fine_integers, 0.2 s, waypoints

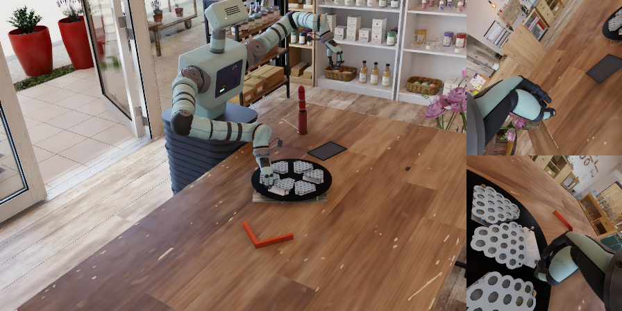R 540 -332 40, -2 2 -100, 68 -74 -3, 0, tips 14 30 91, 16 47 92, 5 37 62. L 469 332 296, 0 0 -100, -98 18 0, 10, tips 13 -27 105, 18 -51 105, 3 -50 105. Base. Camera 1396 -1573 1007, -55 68 -48, 80 60 -7
53956,-33154,4011,-28999,-11277,200,0,1437,3008,9082,1573,4694,9226,481,3665,6209,46879,33183,29559,-20135,24063,48,1036,1290,-2746,10491,1785,-5057,10528,341,-5027,10513,0,0,0

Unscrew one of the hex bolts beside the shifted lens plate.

53951,-33155,4009,-28984,-11283,202,0,1437,3309,9082,1602,4444,9211,473,3679,6235,46898,33187,29548,-20141,24071,32,1023,1278,-2764,10487,1812,-5097,10497,342,-5040,10520,0,7,0
